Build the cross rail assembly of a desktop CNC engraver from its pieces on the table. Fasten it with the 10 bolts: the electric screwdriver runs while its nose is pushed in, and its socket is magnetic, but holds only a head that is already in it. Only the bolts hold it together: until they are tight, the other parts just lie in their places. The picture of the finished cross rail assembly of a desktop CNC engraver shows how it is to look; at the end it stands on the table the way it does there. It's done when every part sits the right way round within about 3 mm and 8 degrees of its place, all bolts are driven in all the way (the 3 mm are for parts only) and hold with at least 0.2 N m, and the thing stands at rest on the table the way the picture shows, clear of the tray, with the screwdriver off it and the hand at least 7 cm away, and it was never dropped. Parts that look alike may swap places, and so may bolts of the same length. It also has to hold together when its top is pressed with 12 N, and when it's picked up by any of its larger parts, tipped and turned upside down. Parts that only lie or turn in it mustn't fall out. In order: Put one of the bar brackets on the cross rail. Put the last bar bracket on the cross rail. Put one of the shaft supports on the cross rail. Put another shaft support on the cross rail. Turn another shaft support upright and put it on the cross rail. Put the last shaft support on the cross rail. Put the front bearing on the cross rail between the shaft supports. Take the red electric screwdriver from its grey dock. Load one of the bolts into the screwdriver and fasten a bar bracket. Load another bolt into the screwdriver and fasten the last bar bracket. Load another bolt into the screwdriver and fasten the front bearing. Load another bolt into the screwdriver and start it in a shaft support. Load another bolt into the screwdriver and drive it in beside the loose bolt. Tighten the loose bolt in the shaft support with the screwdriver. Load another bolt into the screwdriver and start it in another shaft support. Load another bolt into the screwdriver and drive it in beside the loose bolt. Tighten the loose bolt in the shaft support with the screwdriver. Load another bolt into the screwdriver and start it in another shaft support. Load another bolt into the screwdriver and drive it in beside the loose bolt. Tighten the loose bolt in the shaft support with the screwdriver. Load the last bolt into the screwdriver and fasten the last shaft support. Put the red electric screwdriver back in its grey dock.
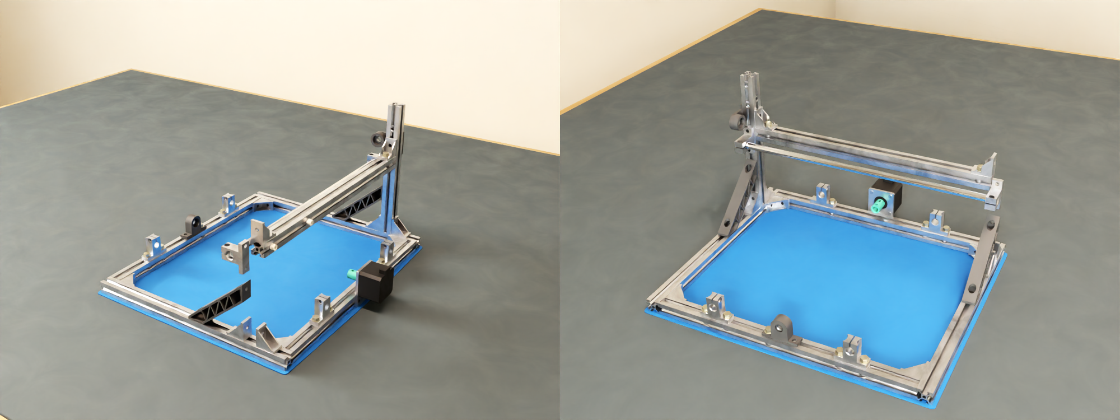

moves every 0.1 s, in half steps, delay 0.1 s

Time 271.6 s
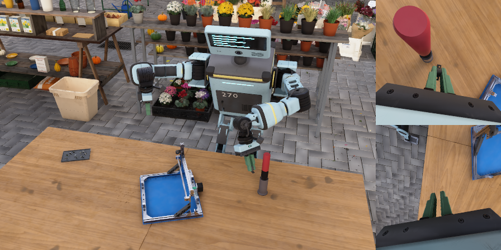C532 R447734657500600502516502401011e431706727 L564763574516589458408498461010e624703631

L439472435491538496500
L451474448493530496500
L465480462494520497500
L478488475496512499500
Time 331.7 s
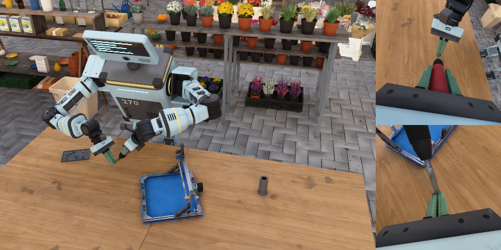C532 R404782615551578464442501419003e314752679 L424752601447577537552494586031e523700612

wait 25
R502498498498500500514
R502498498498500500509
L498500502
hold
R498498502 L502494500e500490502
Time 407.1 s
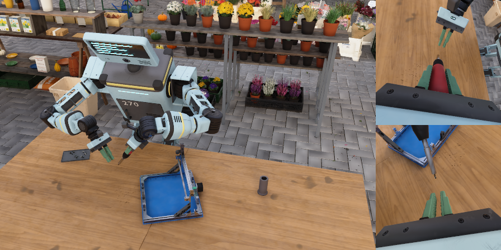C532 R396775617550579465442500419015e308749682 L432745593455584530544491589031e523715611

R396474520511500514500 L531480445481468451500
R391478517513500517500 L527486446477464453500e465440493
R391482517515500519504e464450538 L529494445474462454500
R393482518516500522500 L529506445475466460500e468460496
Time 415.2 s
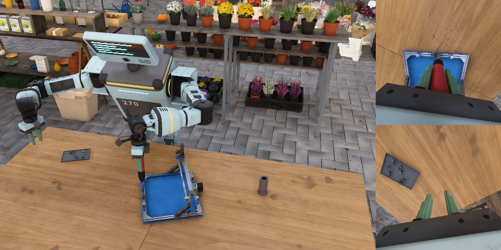C532 R307759630500600500442500419030e291722704 L444755572498600495503505600031e514705608

hold
Le489584496
hold
hold
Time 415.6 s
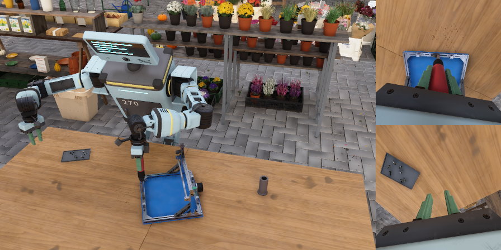C532 R307759630500600500442500419030e291721704 L444755572499600495503505600031e513714608

L502502498
L500504498
L500508498
L500512498
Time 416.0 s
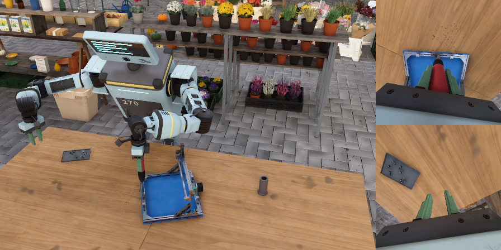C532 R307759631500600500442500419030e291721704 L444755572498600496503504600031e513716608

L502516500
L502516500
L500514498
L500516498
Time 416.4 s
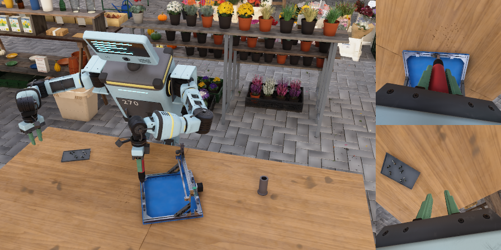C532 R307759631500600500442500419030e291721704 L444756572498600495503505600031e513716608

L500516498
hold
hold
hold
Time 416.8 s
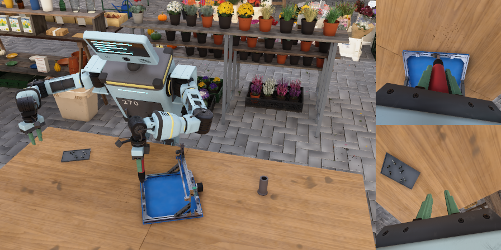C532 R307759631500600500442500419030e291721704 L444756572498600495503505600031e513716608

hold
hold
hold
hold
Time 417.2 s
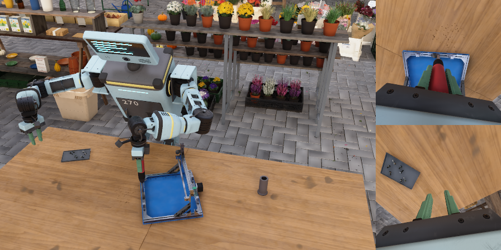C532 R307759631500600500442500419030e291721704 L444756572498600495503505600031e513716608

hold
L502514498
hold
hold
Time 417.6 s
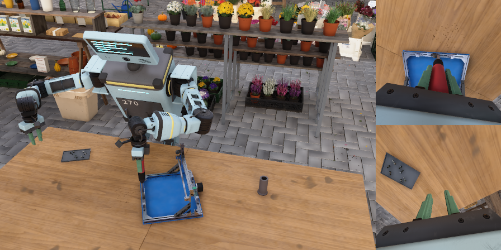C532 R307759631500600500442500419030e291721704 L444756572498600495503505600031e513717608

hold
hold
hold
hold
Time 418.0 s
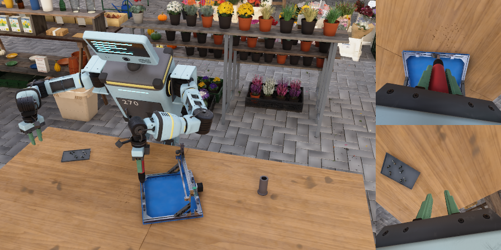C532 R307759631500600500442500419030e291721704 L444757572498600495503505600031e513717608

hold
hold
hold
hold
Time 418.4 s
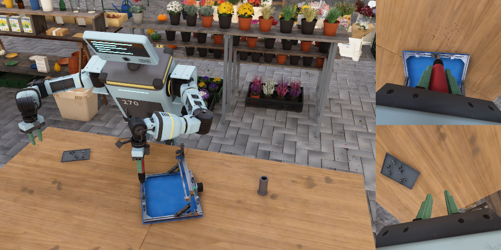C532 R307759631500600500442500419030e291721704 L444757572498600495503505600031e513717608

hold
hold
hold
hold
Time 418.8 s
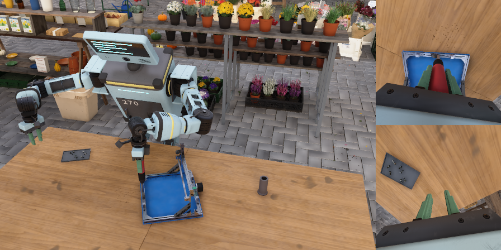C532 R307759631500600500442500419030e291721704 L444757572498600495503505600031e513717608

hold
hold
hold
hold
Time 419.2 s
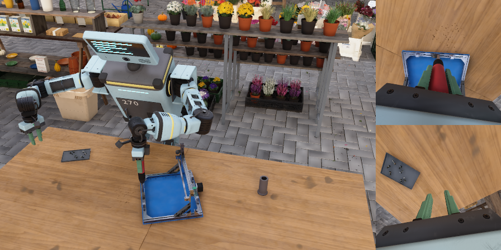C532 R307759631500600500442500419030e291721704 L444757572498600495502505600031e513717608

hold
hold
hold
hold
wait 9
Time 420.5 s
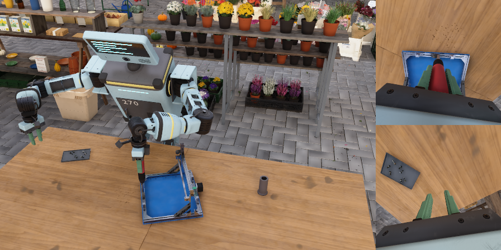C532 R307759631500600500442500419030e291721704 L444757572498600495503505600031e513717608

hold
hold
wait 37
R507502504500502500500 L500500498
R520504512500508500500 L500484498
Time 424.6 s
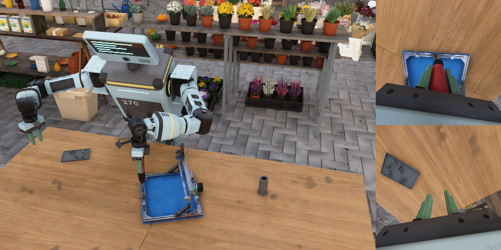C532 R307759631500600500442500419030e291721704 L444757572498600495503505600031e513717608

R535516521500518500495 L500468498
R551536530500532500500 L502454500
R560548536502542500496 L493450513503506505500
R560548536500546498500 L479454535509518514500
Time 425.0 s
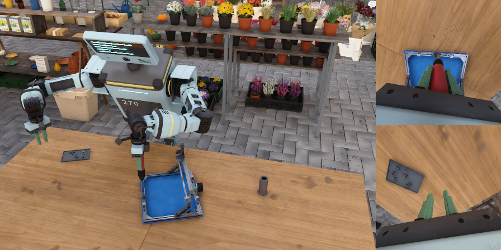C532 R316764636500600500428500431022e291723708 L445750572498600496503504600031e513714607

R561548534500548498496 L470464547517530528500
R561548534500550500500 L474480552523538539500
R561550532500552500496 L478496549526544546500e535536511
R561552532502550498500 L479504547523544551500
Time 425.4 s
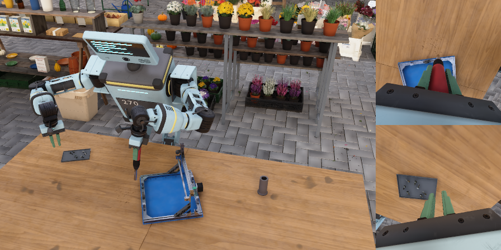C532 R329775644500600500408500461014e291727710 L439744582477596512527494596031e517718609

R559554534502546498500 L472510551518542552500
R555552531500538500500 L464518560514538552500
R544548525500528500500 L463522556511528539500
R528540516500516500500 L468522539506514522500
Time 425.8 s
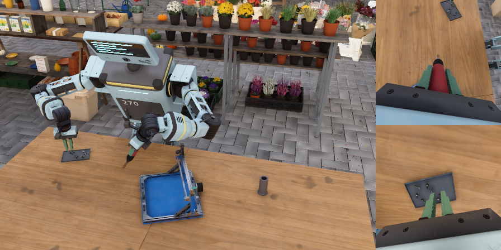C532 R341786651500600501400500491014e292733710 L432747593450580534555499583031e522730612

R513528507 L477516522
R506514503 L490508510
hold
hold
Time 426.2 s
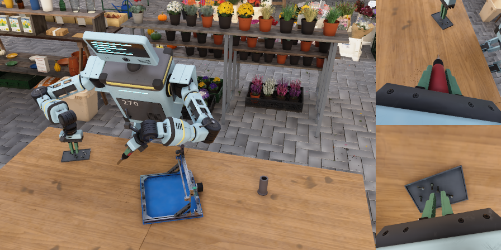C532 R344791652500600501400500496014e293735710 L428750597447577537558501581031e521732613

L500498500502500500500
hold
hold
hold
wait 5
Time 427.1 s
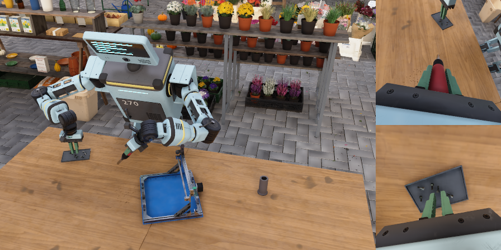C532 R344791652500600501400500495014e293735710 L428750597447576537558501581031e521732613

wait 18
R498502502
R498506502500498500500
R498508502
R500510502
R500510502
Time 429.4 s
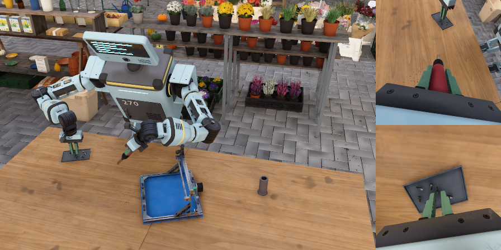C532 R343793652500600501400500495014e293736710 L428750597447576537558501581031e521732613

R500510500
R500510500
R502512500
R502510500
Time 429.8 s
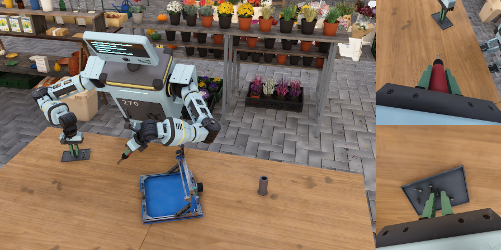C532 R343795652500600501400500495014e293736710 L428750597447576537558501581031e521732613

hold
hold
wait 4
R500500500500500500486
hold
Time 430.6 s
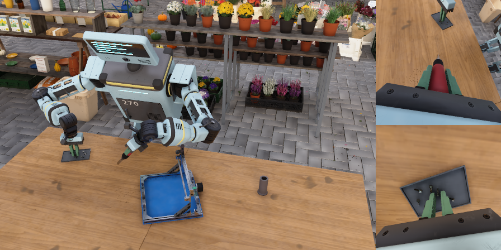C532 R343795652500600501400500495009e293737710 L428750597447576537558501581031e521732613

hold
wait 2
R501500506
R504500513
R505500517
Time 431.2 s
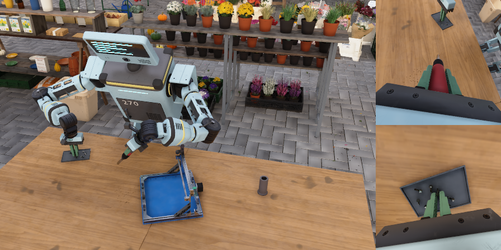C532 R343795653500600501400500495008e293737711 L428750597447576537558501581031e521732613

R504502519
R505502517
R505502517
R504502513
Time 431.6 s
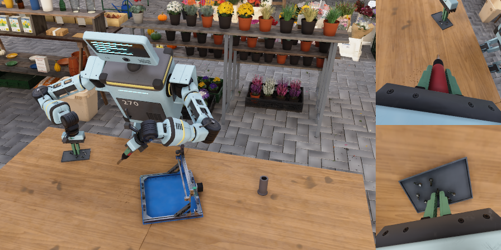C532 R345795657500600501400500495008e292736713 L428750597447576537558501581031e521732613

R501502506500500498515
R500502502500500498505e498492498
R500500500
R498496498
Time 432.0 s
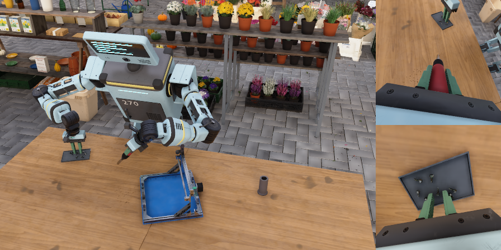C532 R345796658500600501400500495013e292735714 L428750597447576537558501581031e521733612

R499488496 L500498500
R497482493
R497478493
R499484496
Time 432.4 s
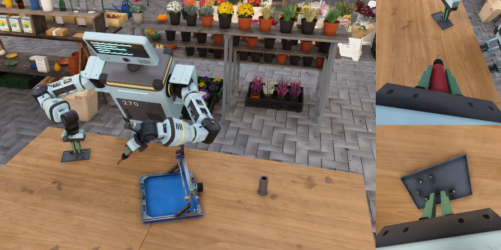C532 R345793657500600501400501495013e292734713 L428750597447576537559501581031e521733612

hold
hold
hold
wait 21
R501496496500502502503
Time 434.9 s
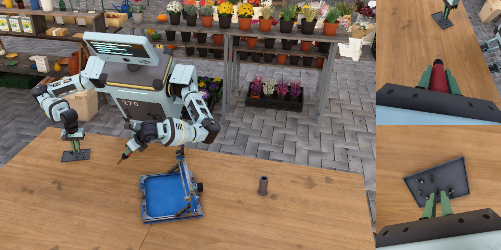C532 R344791657501600501400501495013e292734713 L428750597447576537558501581031e521733612

R502488488500512502500
R507484477500526500495
R510486467502540500500
R510494467502540500500
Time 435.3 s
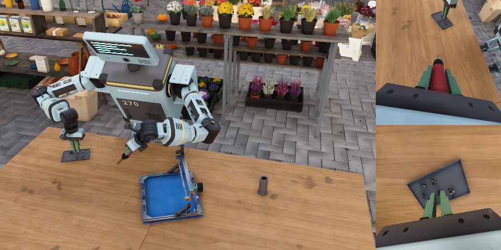C532 R346789652500600501401500512011e293735708 L428750598447576537558501581031e521733612

R509510477500526500500
R504520489500510500500
hold
hold
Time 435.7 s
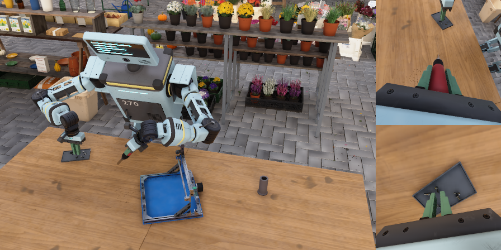C532 R347791649500600502403499524011e294738705 L428750597447576537558501581031e521733612

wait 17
R500502500
R500506500498500500500
R500508500498498500500
R500508500
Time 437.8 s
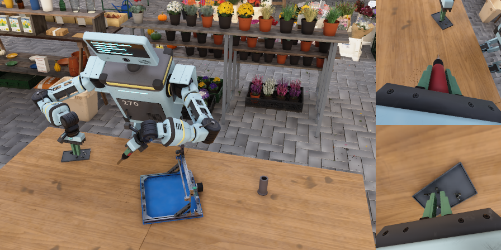C532 R347792649500600501403500524011e294738705 L428750597447576537558501581031e521733612

R502508498
R502510498
R500510500
R500510500
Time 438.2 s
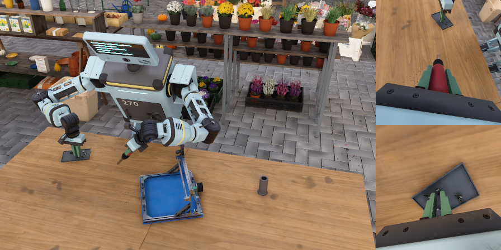C532 R347794649500600501403500523011e295739705 L428750597447576537558501581031e521733612

R500510500
R500510500
R498508500
R500500500
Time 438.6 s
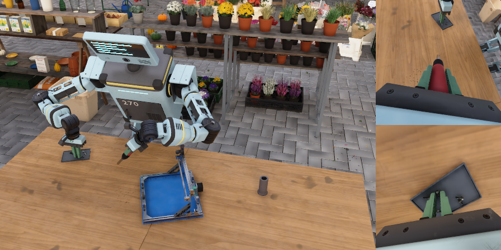C532 R347796649500600501403500523011e295740705 L428750597447576537558501581031e521733612

hold
hold
hold
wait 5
R500498500500500500489
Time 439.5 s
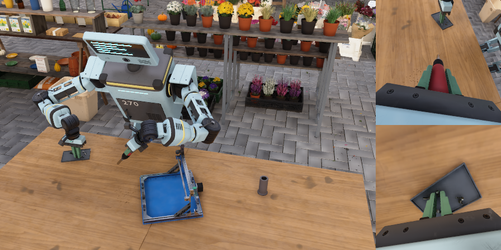C532 R347796649500600501403500523011e295740705 L428750597447576537558501581031e521733612

hold
hold
hold
hold
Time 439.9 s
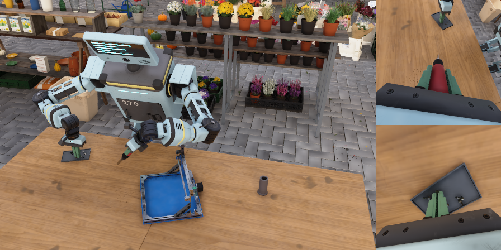C532 R347795649500600501403500523003e295739705 L428750597447576537558501581031e521733612

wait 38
R502496500
R507476495500498500500
R521456488496492497500
R550452471490476490500
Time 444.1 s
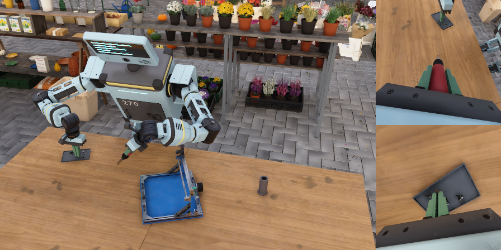C532 R350789647502600499402502518003e295739703 L428750597447576537558501581031e521733612

R576460456485460483500
R583472451480452480500
R581478451473448480500
R579484452469444482500
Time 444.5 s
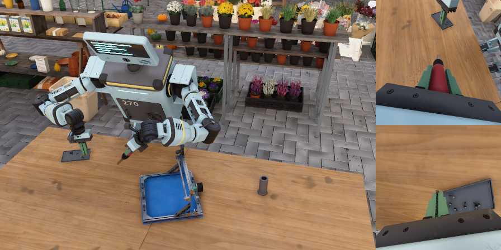C532 R366784638516598488402515486003e299741694 L428750597447576537558501581031e521733612

R576488454467444481500e515512476
R577488452465446483500
R579486450460448486500
R579484450460452488500
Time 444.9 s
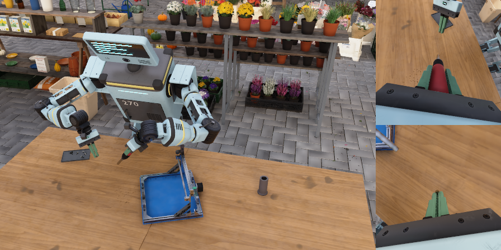C532 R383781627536590475419517444003e303745688 L428750597447576537558501581031e521733612

R579486450459454490500
R577494450463462493500
R572502453468470496500
R554512464482484497500
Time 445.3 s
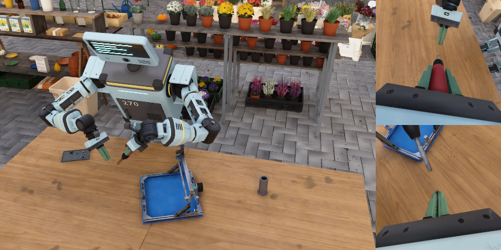C532 R400779617550579465440502420003e311750681 L428750597447576537558501581031e521733612

R533520478494494499500
R514514491498500500500
R504504499
hold
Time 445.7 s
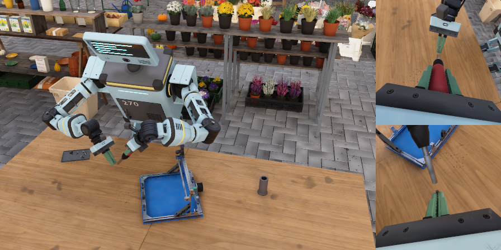C532 R404782614551578463442500419003e314753678 L428750597447576537558501581031e521733612

hold
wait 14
L495498503
L488494510
L483496513
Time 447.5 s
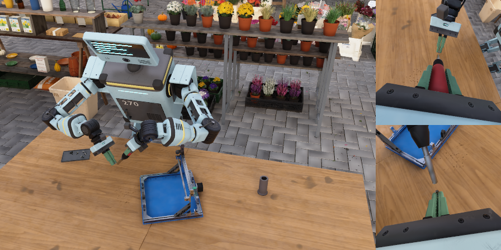C532 R404782614551578463441500419003e314753678 L427750598447576537558501581031e520733612

L486502511
R500498500 L490508510
Re496492497 L493508507
L495504505495508503500
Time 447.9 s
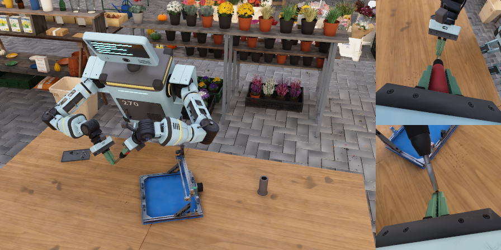C532 R404782614551578463441500419003e314752678 L425751600447576537558501581031e519734612

L495500505488518510500
L495500503483526513500
L496502499481530515500
L498504498480532517500
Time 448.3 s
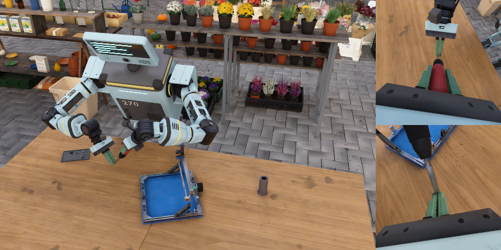C532 R404782614551578463441500419003e314752678 L424751601448577537569512571031e518735612

L503504496480530517500
L504502499481530515500
L504500503479530514500
L503500505479528514500
